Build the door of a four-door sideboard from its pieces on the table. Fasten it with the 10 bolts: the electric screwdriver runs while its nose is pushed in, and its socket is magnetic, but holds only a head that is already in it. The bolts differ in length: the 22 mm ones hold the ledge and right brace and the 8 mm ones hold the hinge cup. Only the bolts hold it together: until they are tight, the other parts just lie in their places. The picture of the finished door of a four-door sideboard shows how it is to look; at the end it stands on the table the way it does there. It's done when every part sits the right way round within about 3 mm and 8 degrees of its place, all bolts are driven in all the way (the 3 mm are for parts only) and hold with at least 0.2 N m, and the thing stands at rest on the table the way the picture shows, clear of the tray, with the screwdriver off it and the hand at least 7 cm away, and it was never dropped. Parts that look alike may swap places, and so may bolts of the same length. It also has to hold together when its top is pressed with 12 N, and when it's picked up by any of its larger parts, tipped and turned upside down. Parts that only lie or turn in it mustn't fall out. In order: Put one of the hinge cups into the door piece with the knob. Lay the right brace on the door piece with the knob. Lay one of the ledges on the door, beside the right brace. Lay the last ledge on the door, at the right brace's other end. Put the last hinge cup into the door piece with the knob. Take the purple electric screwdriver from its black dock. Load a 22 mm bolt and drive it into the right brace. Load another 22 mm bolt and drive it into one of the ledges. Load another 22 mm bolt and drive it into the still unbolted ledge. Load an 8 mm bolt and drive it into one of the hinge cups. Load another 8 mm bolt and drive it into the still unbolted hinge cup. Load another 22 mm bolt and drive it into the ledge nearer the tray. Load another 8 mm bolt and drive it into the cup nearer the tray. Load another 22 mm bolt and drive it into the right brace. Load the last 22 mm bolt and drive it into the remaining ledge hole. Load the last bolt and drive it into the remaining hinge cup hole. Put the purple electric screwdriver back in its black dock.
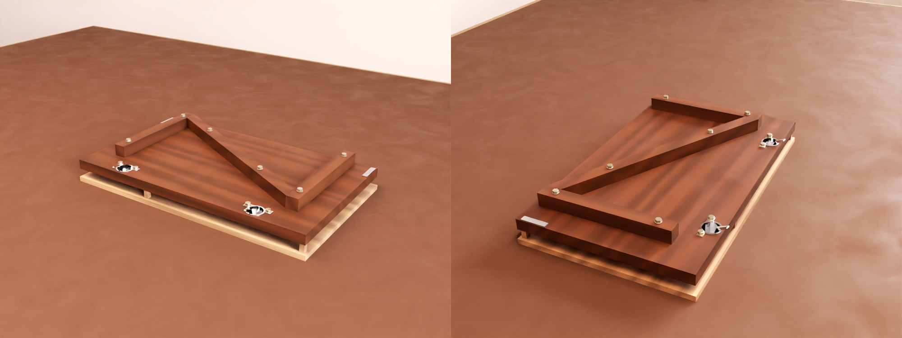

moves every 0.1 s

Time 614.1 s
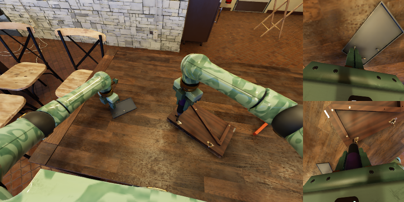C553 R530622332501600498560498420033e585573284 L438660352501600500581499441002e407591290

L499482501
L500485501
L500490501
hold
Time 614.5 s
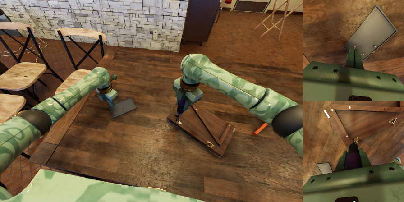C553 R530622332501600498560498420033e585573284 L438655353501600500581499441002e404590291

R500505499
L500500500
hold
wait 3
R501504500
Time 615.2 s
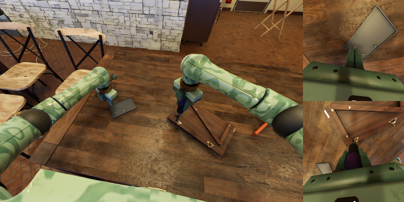C553 R530622332501600499560498420033e585573284 L438655353501600500581499441002e404590291

R501501500
R502497498501500501500
R505498494504500503500
R509501491507500506500
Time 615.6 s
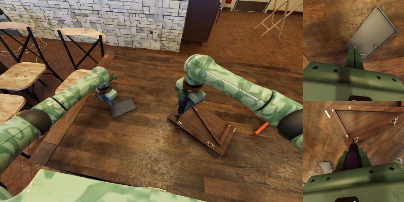C553 R531620330497600503560504420033e588573282 L438655352501600500581499441002e404590290

R512502488508500509500
R514503486509501510500
R513505486509501509500
R512505487508500508500
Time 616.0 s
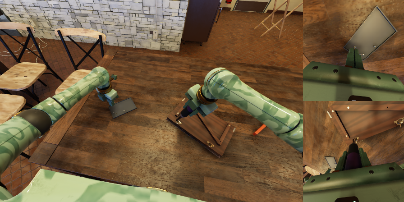C553 R536621325481596520556527422033e601581268 L437655353501600500581499441002e404590291

R511505488506499507500
R509503490505500505500
R506497493503500503500
R504489495501499502500
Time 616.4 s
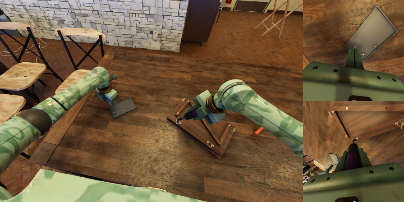C553 R540621322473592527554538425033e608584257 L437655352501600500581499441002e404590290

R502482498
R500480499
R500484499
R500491499
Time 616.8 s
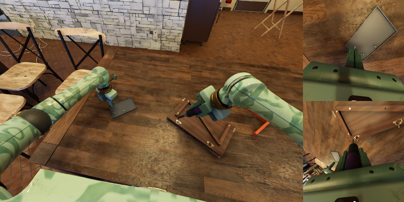C553 R540615321472592527554539425033e610580258 L437655352501600500581499441002e404589290

R500495499
hold
hold
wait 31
R500499500500500502500 L502499499501501500500
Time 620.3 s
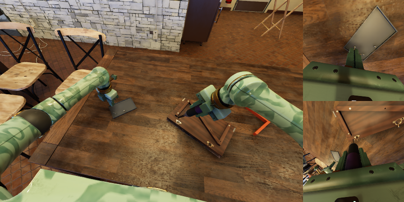C553 R540614321472592527554539425033e610580258 L437655352501600500581499441002e404590290

R499498501500500505500 L507497497503503499500
R498496501499500510500 L515494495507505498500
R497493503498500518500 L527490491513509497500
R496490505496499525500e503510482 L536487487517513496500
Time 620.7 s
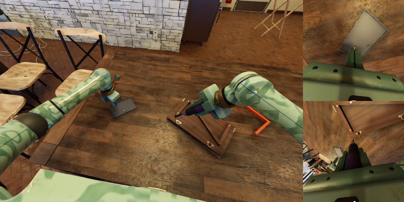C553 R539613322457587525547545424031e612581254 L444653351504599511576504435002e402591287

R496488506495499529490 L542484484520515496500
R496488506495499530490 L545483483522516496500
R497488507494499529490 L546482483523516498500
R498488506494498525490 L546481484523516499500e505516485
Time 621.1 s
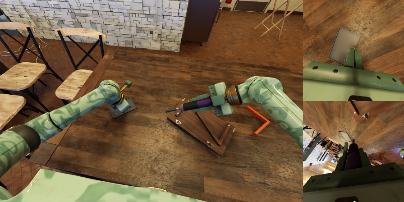C553 R538609325424562517527555421033e611586249 L463646345513591539560524424002e399596279

R499491505496499518490 L546482483524515500500
R499494502498499511500 L546482482524514501500
R499496500 L547480481525513502500
R500498500500500501500 L546480481525512503500
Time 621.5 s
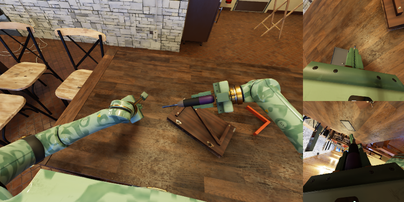C553 R537606326413548513518555419033e609589249 L483638338523572565543552426002e404602274

L543482483524510504500
L537484486521508504500
R499499499500500501500 L526488489515506503500
L516492493509504501500
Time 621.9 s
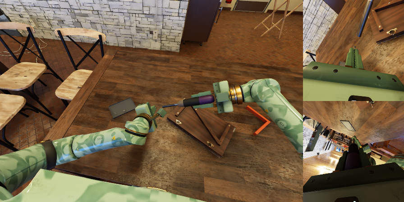C553 R537606327413547514517555419033e609589249 L498631333529552580531575441002e412607272

L507496497
L502499499501500500500
hold
hold
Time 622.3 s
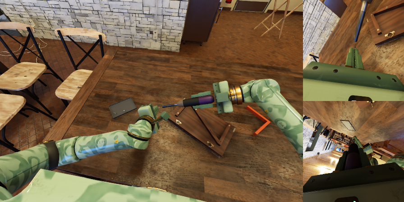C553 R537606327413547514517555419033e609589249 L500630333530549582530577443002e414607272

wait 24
L500498500
L501496499
L503494498
L505493497
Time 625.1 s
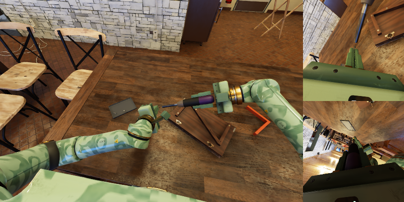C553 R537606327413547514517555419033e609589249 L501628332530549582530577443002e414607272

L506493497
L505495498
L503497499
L502498499
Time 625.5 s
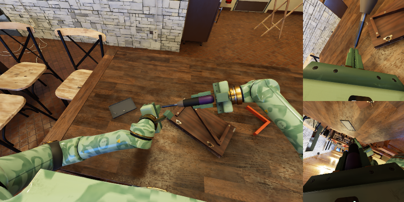C553 R537606327413547514517555419033e609589249 L503626332530549582530577443002e417608273

L502498499
L502498499498502501500
L501498499496503501500
L501498499496502500500
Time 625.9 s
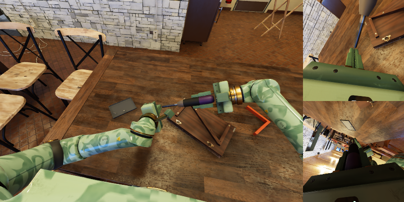C553 R537606326413547514517555419033e609589249 L503626332531552580528575440002e417608274

hold
L501499499503499499500
L501499499507497499500
L501498499508496498500
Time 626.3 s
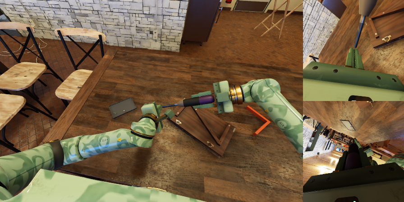C553 R537606327413547513517555418033e609589249 L504626332530549582529577443002e418608273

L501498499506497498500
L500499500500500500500e501501496
L499499500496503501500
L499499499496502500500
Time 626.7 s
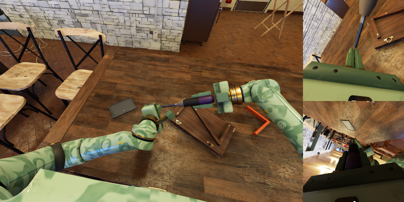C553 R537606327413547514517556419033e608589249 L503626332529548583530578444002e418609272

hold
hold
hold
hold
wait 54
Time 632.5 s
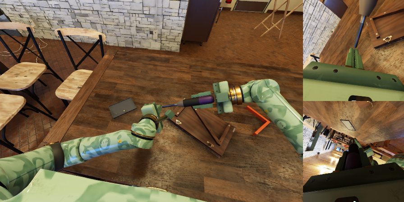C553 R537606327413547514517555419033e608589249 L503626332529549582530577443002e418609272

L500500500501500500518
hold
hold
L500499499
R501498499
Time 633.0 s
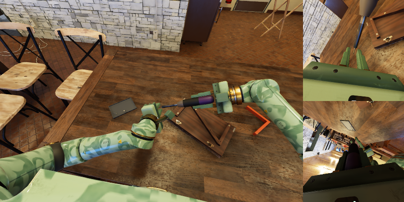C553 R537606327413547513517555419033e609589249 L504626332529549582530577444020e418609272

R503498499500500500500 L499498497
R506497498500500498500 L498497494499500499489
R512496497500500493500 L495495492498498497500
R517497495499499488500 L492493491497495494500
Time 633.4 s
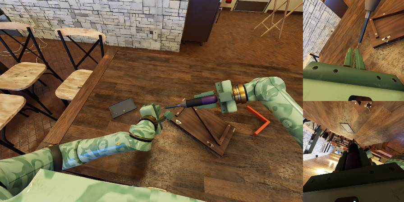C553 R541606326417554513522554418033e611587249 L502624329529549582534575443007e417609270

R522500493498498481500 L489494493494490489500
R526502491498498474500 L487496498490486484500
R528503490497498471500 L487498502489483481500
R529503490497497470500 L486499504488481479500
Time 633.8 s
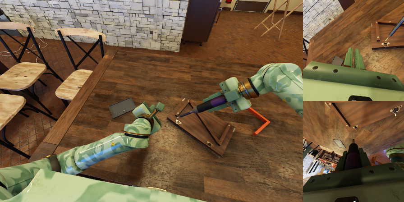C553 R552607322444582508543537418032e617576252 L497623328525555580562554444007e418613263

R529504491497497469500 L485499505488479478500
R529503491496497469500 L485498505489479479500
R526501491496497472500 L485498505490478479500
R524499492496497475500 L486499505490478479500
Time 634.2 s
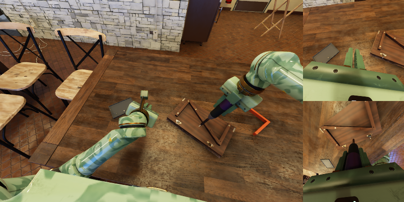C553 R564609318485599501558510419033e618566258 L492623331518561577590520462007e424616254

R518498494497498481500 L486501505490477480500
R511498496498499488500 L485502504491476480500
R505499497499499494490 L485504504492476480500e526505479
R502498499500499498490 L486506504492476480500
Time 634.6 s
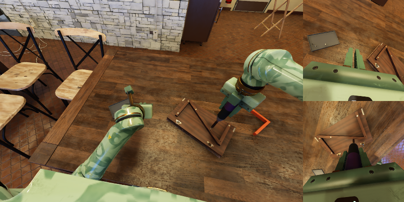C553 R569609317501600499560499420033e617562262 L486624333512567574599487496007e434618246

R500498499500500500490 L486507504492475480500
L486507505493474481500
R499499499 L486508505494473481500e517498495
L486508504494473482500e505499503
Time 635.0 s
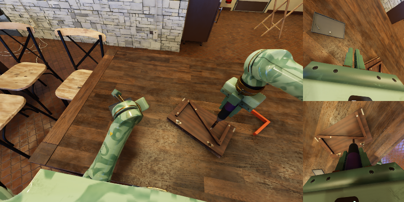C553 R569609317501600499559499420033e617562262 L480627335504572569585461536007e444618241

L486507504495474482500e499500508
R499499500 L485507504495473482500e499500508
L486507504495472482500e503499507
L487506505496472483500e504499507
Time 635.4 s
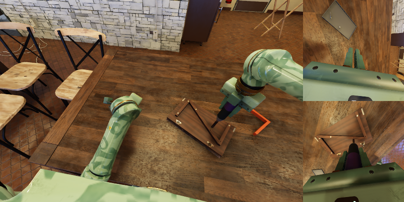C553 R569609317501600499559499420033e617562262 L474630338497577564550446568007e444618244

L487506505497472484500e505499506
L486507504497471484500e504499506
L486507504498471484500e501499507
L486507504499471485500e502499507
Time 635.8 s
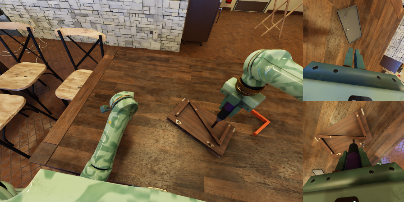C553 R569609317501600499560499420033e617562262 L468633341489581558503442581007e445618247

L486507503499470485500e501499508
L487507503499470485500e502499507
L486507504500470486500e503499507
L486507504501470487500e504499507
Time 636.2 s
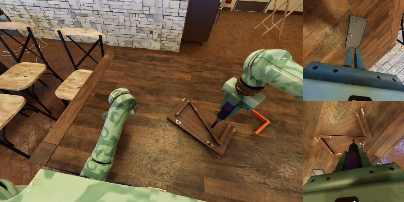C553 R569609317501600499560499420033e617562262 L461636343483584551455447572007e446617250

L486507504501469488500e504498507
L487507504502469488500e503498508
L487509503503469488500e502498507
L488510503503469489500e502498507
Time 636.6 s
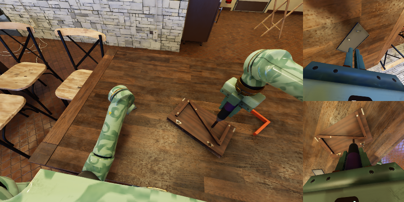C553 R569609317501600499559499420033e617562262 L455640345476587544419457540007e447616253

L489510502503469490500e501498507
L490511501504470490500e501499507
L490511502505469491500e502499506
L490511502505469491500e504498507
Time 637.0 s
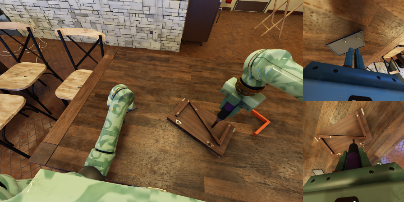C553 R569609317501600499560499420033e617562262 L449645345469588536405468496007e448616256

L490511502505469492500e504497507
L490511503506469493500e503497508
L490510503507469493500e503497508
L489511502507469493500
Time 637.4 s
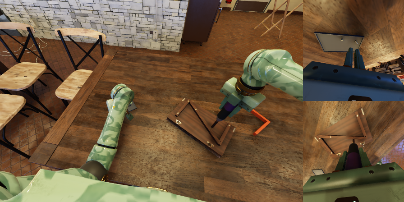C553 R569609317501600499559499420033e617562262 L444650346464589528415481451007e450615259

L489511502507469494500e503497508
L490511502508469496500
L490510502508471497500e505496508
L492509502507473496500
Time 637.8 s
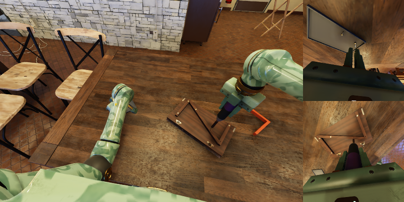C553 R569609317501600499560499420033e617562262 L439655346458589520445493417007e452613262

L493507501506480497500e502498507
L496504501504487499500e495500505
L497501500502494500500
hold
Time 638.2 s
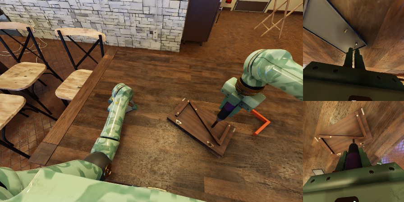C553 R569609317501600499560499420033e617562261 L438657346457588517460498408007e452612265

hold
hold
L500500499
hold
hold
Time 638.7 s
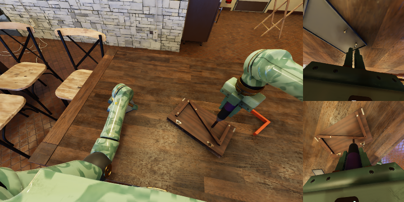C553 R569609317501600499560499420033e617562262 L438657346457588518460498409007e452612265

hold
hold
hold
hold
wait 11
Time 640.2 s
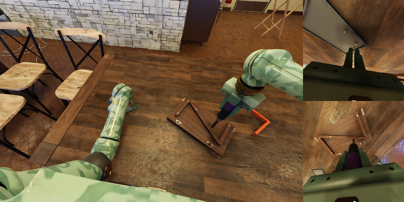C553 R569609317501600499560499420033e617562262 L438657346457588518459498409007e452612265

hold
hold
hold
hold
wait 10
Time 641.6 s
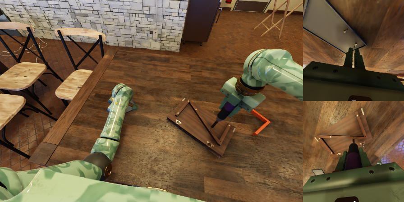C553 R569609317501600499560499420033e617562262 L438657346457588518459498409007e452612265

hold
hold
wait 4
R500500499
R501501499
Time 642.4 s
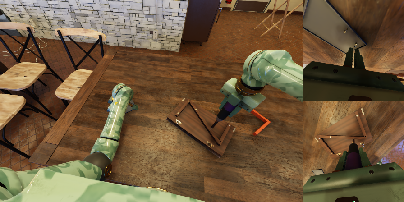C553 R569609317501600499560499420033e617562261 L438657346457588518459498409007e452612265

R502502500
R502502500
R501502500
hold
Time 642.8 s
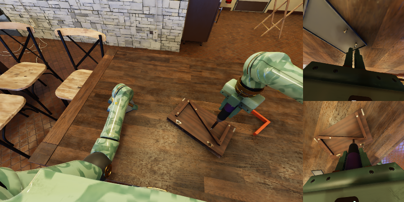C553 R569611317501600499559499420033e617563261 L438657346457588518459498409007e452612265

hold
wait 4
R500500499
R500502498
R500502498
